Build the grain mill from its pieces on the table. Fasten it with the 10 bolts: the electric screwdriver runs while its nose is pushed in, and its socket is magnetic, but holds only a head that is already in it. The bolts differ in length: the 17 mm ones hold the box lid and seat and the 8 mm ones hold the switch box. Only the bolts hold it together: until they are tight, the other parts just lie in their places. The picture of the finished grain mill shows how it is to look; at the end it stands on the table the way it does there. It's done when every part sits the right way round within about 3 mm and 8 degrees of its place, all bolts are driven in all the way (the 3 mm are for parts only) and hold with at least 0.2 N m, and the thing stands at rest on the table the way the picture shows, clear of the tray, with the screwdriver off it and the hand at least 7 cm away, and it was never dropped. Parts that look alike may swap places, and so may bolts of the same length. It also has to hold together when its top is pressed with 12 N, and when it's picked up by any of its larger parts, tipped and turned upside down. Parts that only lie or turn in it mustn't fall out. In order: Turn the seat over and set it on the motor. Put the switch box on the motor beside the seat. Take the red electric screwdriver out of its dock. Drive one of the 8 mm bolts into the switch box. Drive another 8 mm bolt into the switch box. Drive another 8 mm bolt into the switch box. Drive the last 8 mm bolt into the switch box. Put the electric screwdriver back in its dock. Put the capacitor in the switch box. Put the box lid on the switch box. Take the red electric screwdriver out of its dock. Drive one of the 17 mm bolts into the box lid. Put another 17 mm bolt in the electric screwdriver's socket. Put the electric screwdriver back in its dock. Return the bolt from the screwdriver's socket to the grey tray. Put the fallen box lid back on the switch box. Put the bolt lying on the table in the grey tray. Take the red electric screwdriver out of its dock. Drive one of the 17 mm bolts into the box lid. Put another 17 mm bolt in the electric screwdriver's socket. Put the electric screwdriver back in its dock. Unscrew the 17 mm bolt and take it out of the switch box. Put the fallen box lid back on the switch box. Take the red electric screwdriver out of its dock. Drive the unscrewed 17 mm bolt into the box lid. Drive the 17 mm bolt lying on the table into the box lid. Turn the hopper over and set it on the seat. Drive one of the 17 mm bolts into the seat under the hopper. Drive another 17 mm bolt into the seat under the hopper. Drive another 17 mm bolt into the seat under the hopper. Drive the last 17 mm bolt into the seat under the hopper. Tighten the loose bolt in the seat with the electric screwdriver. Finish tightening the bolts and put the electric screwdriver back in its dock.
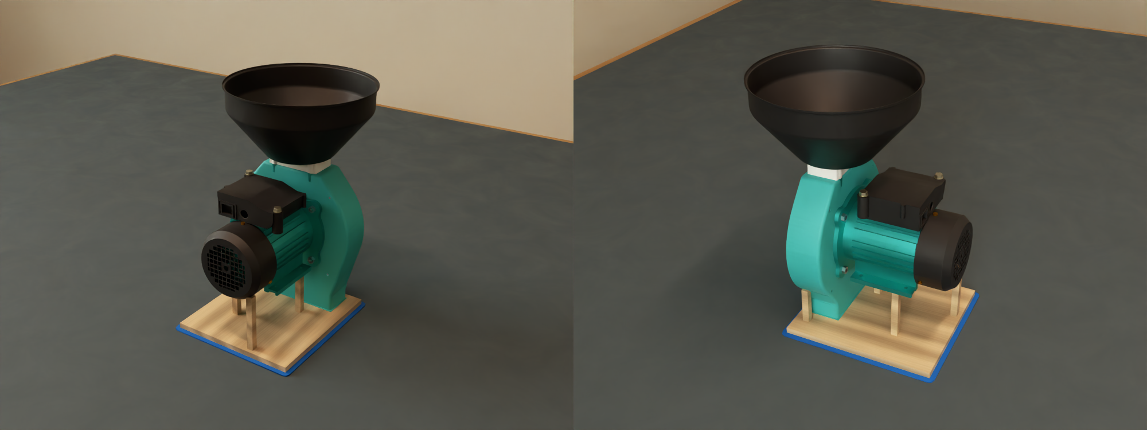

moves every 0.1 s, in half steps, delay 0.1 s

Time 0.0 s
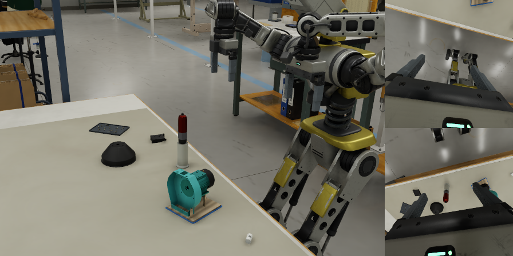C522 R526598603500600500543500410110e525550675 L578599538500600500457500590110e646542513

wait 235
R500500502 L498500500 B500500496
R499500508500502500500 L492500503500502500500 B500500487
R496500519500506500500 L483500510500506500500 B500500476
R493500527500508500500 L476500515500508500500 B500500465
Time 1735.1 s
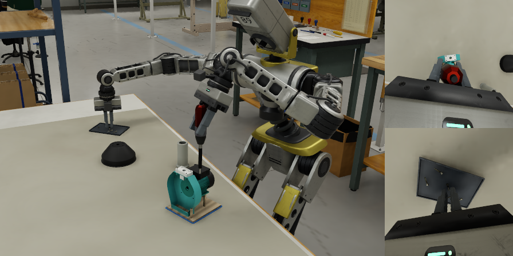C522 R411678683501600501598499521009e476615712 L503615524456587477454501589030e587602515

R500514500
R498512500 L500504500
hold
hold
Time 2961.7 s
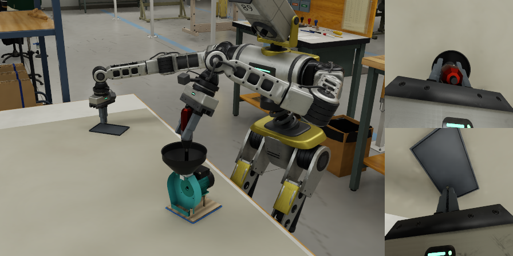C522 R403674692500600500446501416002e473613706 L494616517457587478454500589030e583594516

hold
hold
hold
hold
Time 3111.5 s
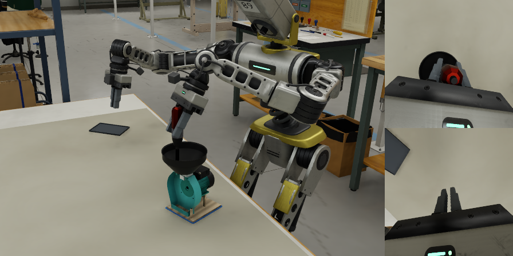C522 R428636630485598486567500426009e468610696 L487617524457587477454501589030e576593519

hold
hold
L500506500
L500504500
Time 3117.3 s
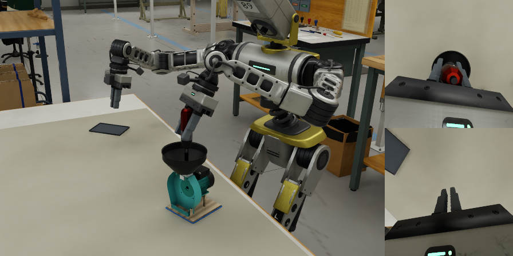C522 R428636630485598486567500426009e468610696 L494616517458588477454500589030e583594516

hold
hold
hold
hold
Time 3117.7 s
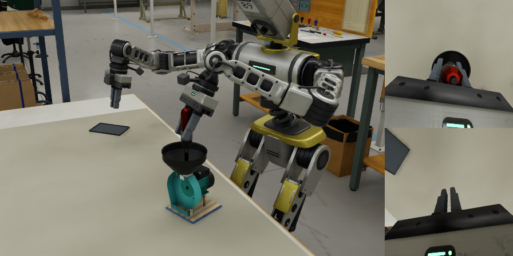C522 R428636630485598486567500426009e468610696 L494616517457588477454500589030e583594516

hold
hold
hold
hold
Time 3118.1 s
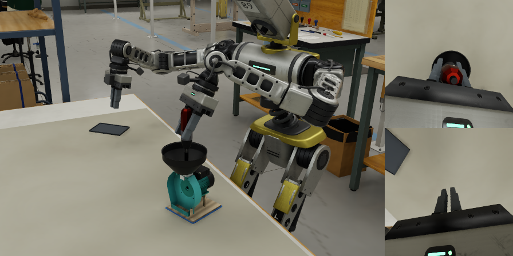C522 R428636630485598486567500426009e468610696 L494616517457588477454500589030e583594516

hold
hold
hold
hold
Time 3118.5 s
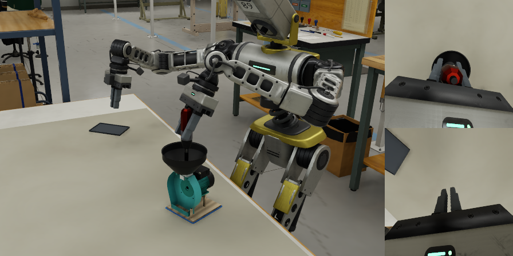C522 R428636630485598486567500426009e468610696 L494616517457588477454500589030e583594516

hold
hold
hold
hold
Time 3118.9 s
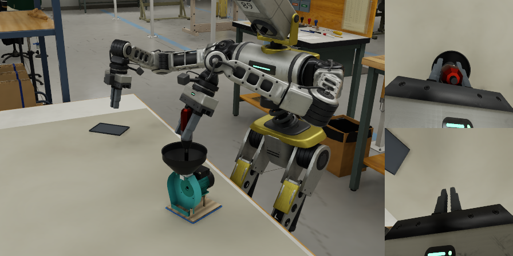C522 R428636630485598486567500426009e468610696 L494616517457588477454500589030e583594516

hold
hold
hold
hold
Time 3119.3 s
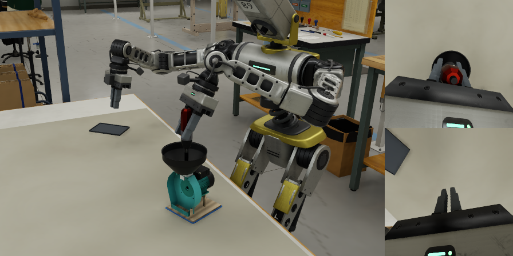C522 R428636630485598486567500426009e468610696 L494616517457588477454500589030e583594516

hold
hold
hold
hold
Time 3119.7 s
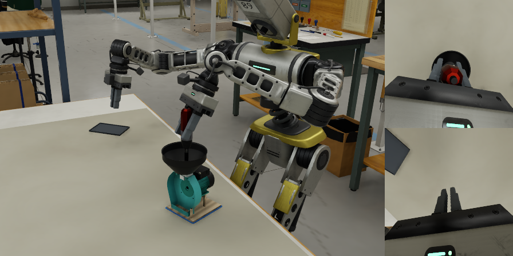C522 R428636630485598486567500426009e468610696 L494616517457588477454500589030e583594516

hold
hold
hold
hold
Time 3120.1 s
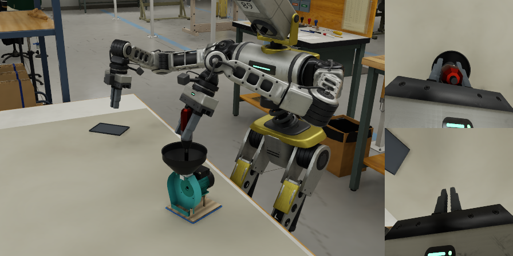C522 R428636630485598486567500426009e468610696 L494616517457588477454500589030e583594516

hold
hold
hold
hold
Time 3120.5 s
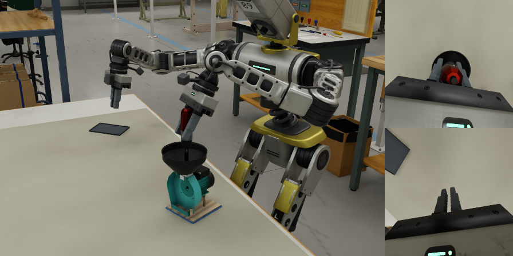C522 R428636630485598486567500426009e468610696 L494616517457588477454500589030e583594516

hold
hold
hold
L500502500
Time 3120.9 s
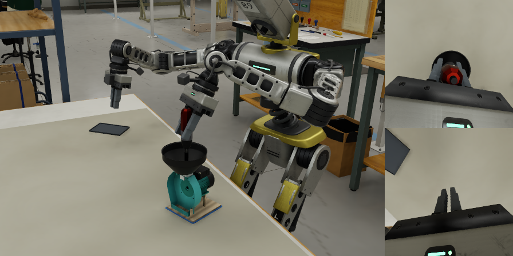C522 R428636630485598486567500426009e468610696 L494616517457588477454500589030e583594516

L500504500
L500508500
L500514500
L500514500
